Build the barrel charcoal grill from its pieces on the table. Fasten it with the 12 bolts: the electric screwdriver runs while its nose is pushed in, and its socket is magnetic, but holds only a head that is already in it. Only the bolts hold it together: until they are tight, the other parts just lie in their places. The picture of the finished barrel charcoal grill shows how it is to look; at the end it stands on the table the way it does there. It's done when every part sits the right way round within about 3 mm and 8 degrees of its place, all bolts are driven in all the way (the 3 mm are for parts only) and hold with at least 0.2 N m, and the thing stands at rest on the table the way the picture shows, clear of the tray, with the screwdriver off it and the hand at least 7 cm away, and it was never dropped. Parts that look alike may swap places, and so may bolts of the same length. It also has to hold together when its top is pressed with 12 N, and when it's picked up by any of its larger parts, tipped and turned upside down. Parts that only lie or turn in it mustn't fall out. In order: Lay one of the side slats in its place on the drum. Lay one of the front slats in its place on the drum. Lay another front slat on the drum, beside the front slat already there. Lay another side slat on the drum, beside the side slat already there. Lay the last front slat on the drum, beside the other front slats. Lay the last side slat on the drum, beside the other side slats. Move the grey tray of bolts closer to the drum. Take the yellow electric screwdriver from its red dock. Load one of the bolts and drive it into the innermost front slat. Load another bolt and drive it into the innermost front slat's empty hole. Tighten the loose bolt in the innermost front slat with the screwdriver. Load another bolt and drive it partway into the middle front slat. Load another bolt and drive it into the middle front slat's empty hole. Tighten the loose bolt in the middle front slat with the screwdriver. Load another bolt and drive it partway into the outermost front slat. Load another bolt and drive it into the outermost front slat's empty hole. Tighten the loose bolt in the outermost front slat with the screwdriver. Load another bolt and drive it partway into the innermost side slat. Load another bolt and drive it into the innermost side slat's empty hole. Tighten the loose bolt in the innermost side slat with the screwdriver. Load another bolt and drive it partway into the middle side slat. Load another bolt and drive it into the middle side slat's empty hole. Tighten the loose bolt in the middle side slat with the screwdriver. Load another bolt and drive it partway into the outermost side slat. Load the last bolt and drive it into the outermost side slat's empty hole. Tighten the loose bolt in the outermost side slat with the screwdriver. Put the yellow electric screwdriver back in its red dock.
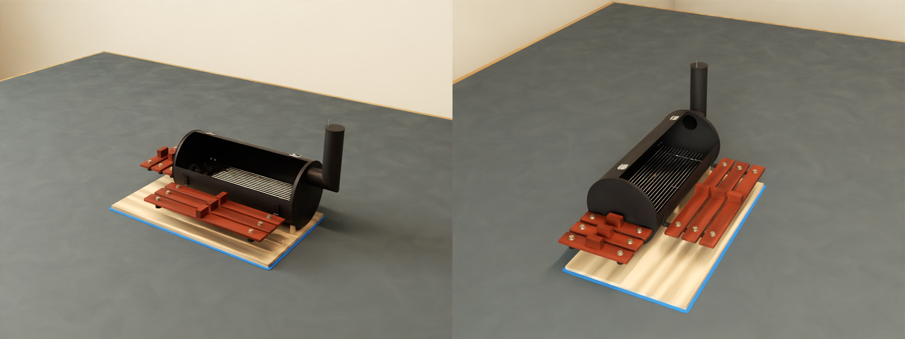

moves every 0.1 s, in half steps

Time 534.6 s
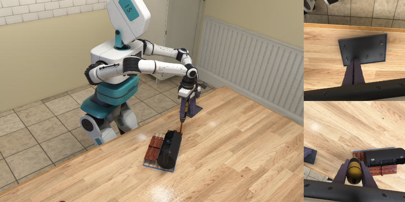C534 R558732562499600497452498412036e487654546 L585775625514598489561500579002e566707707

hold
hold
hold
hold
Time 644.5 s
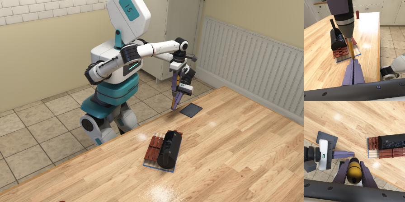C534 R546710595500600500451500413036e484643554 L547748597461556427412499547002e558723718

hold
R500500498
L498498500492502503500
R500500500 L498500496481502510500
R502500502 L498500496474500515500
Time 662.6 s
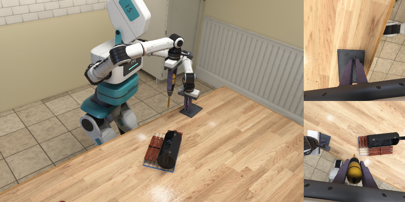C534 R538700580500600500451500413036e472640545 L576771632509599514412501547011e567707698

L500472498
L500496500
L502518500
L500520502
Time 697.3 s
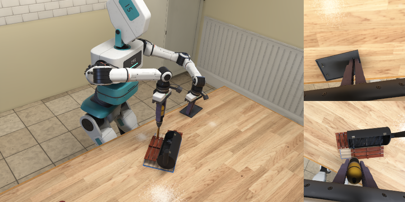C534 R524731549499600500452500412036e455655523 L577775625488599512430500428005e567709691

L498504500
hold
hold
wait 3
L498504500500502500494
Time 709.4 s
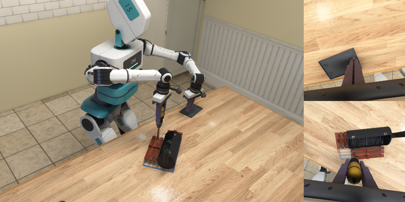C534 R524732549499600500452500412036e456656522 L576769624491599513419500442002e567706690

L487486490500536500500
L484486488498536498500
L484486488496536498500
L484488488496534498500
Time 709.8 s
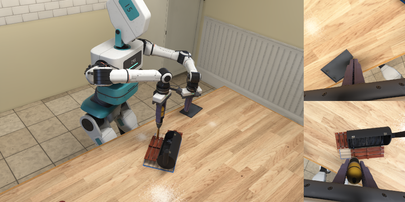C534 R524732549499600500452500412036e456656522 L572766622495599514407500463002e567704688

L486488486494534499500
L486486484492536499500
R500498500 L486484484492534499500
R500482504 L486484484490532499500
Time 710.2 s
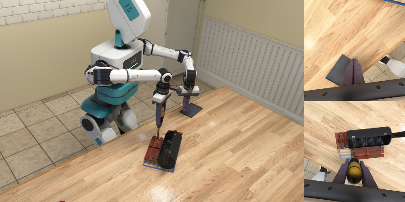C534 R524732549499600500452500412036e456656522 L569763618500600509401501489002e568702688

R506464513 L484484482486532502500
R519444538 L482482482484532502500
R528440563 L482484484482530502500
R532446579e544462549 L482484482478528503500e501496528
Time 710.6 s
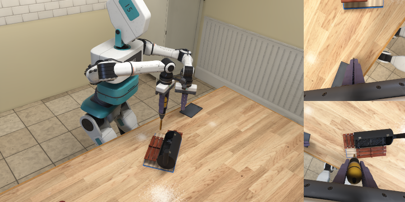C534 R528723557499600500452500412036e460651527 L565759614500600497401500514002e568702691

R532450585 L477482479476528505500
R533450587 L475482479475526507500
R532450585 L477482479473522509500
R532452585 L477484477471518512500
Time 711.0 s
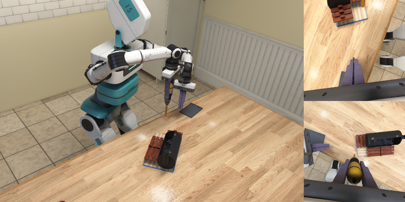C534 R535712575499600500452499413036e471644539 L560755610493597479406500533002e568703698

R534454583 L477484477469514514500
R531462571 L475482479469514514500
R525476557 L475482479467512514500
R516502534 L475486477468508516500
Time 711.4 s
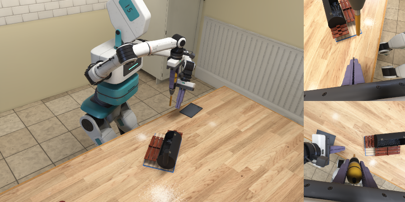C534 R542704591499600499452499412036e480641551 L555751605480589458410500543002e566708707

R506520515e507500509 L477488477468506516500
R500516502 L477490479468506516500
L478490481468504518500
L478492481468502518500
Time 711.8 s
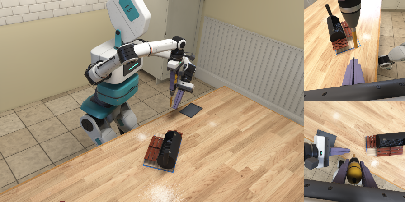C534 R543707593500600500452500413036e480641552 L549748600467570437411499547002e562715714

R500498500 L480494480470502516500
L484494484477500513500
L489496489483500510500
hold
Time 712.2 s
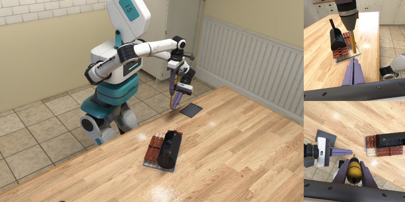C534 R543707593500600500452500413036e481641552 L546748597461556427412499547002e558722718

hold
hold
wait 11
R504498503
R513500510
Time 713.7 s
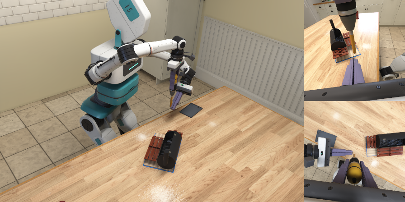C534 R543707593500600500452500413036e481641552 L546748597461556427412499547002e558722718

R516502512
R511506509
R507506505 L500498500
R504506502
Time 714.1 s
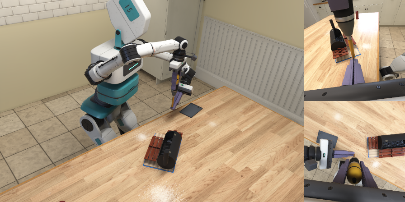C534 R546709595499600500452499412036e483642554 L546748597461556427412499547002e558722718

R502504500
R498504500
hold
hold
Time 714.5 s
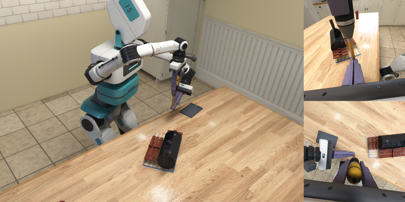C534 R546710595500600500452500413036e484643554 L546747597461556427412499547002e558722718

hold
hold
hold
hold
R500500500
hold
hold
R500500500
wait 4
R500502498
R498502496
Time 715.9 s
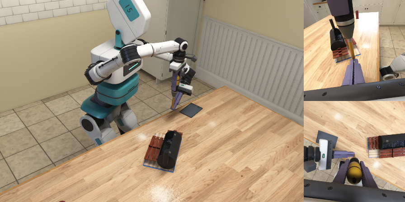C534 R546710595499600500452500412036e484643554 L546748597461557427412499547002e558722718

R497502494
L500498500494500503500
L498498498483500508500
R502500502 L498500496473500513500
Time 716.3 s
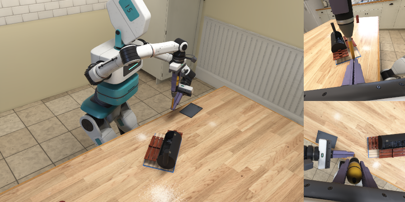C534 R545711594500600500452500412036e483643553 L546748597459551424412500547002e557724720

R502500504 L500498496472500515500
L502498498477500513500
R500498502 L500498498
hold
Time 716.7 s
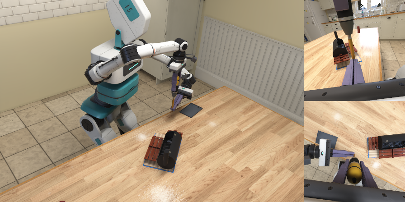C534 R546711595500600499452499413036e484643554 L546748596455535418412500547002e552731722

L500498500500498500500
hold
hold
L500500500498500500509
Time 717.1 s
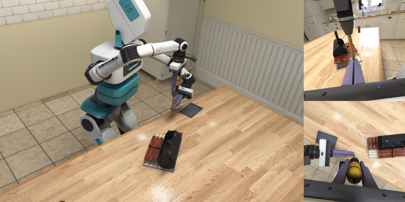C534 R546711595500600499452499412036e484643554 L546748596456535417412500547002e552731723

hold
hold
hold
L498500500500500500509
hold
hold
L500498500
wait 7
R500500500
hold
hold
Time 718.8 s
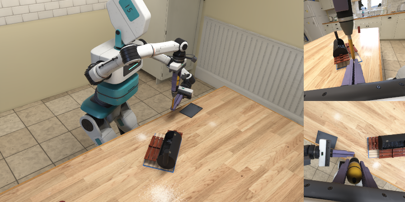C534 R546711595500600500452499412036e484643554 L546748596456534417412500547003e552731723

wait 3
R500500500
R500504500
L498500498493500505500
R498502500 L498498498481500510500
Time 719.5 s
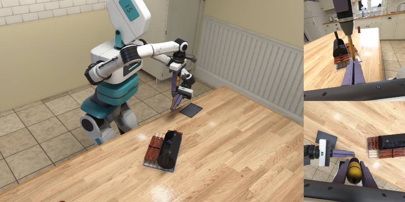C534 R546711595499600500452499413036e484643554 L546748596456532416412499547003e551732723

L498496498473500513500
R500502500 L498496496472500515500
R500504498 L500496496473500513500
R500506500 L500496498477500511500
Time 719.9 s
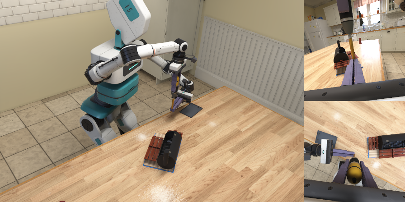C534 R546712595500600500452499412036e484643554 L546748596453511412412500547003e544742722

R498506500 L500496498483500510500
R498508500 L500496498487500508500
hold
L500494498496500502500
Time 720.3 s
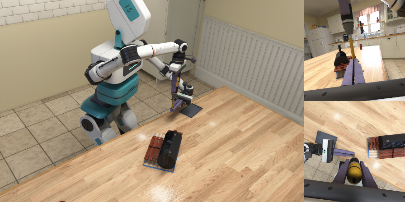C534 R546712595500600500452500412036e484644553 L546748595453500412412499547003e540746720

hold
hold
R498502500 L500496500498498500509
R498498500 L500496500
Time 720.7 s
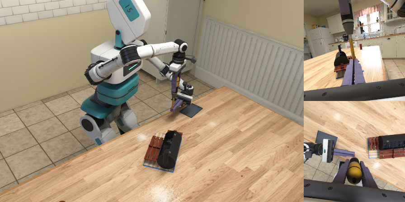C534 R546712595500600500452500412036e484643553 L546748595453501412412499547003e540746720

R498496500
hold
hold
hold
hold
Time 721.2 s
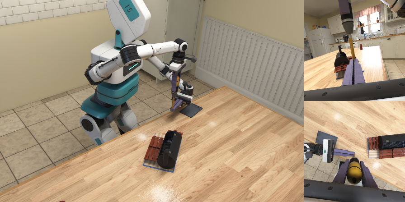C534 R546711595500600500452500413036e484643553 L546748595453500412412499547003e540746720

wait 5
L500498500500500500515
L500498500500500500513
hold
hold
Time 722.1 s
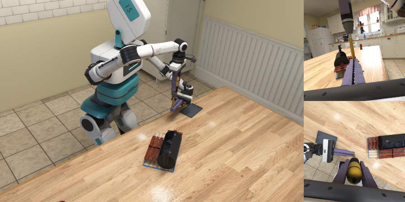C534 R546711595500600500452500413036e484643553 L546748595453500412412499547013e540746720

hold
hold
hold
hold
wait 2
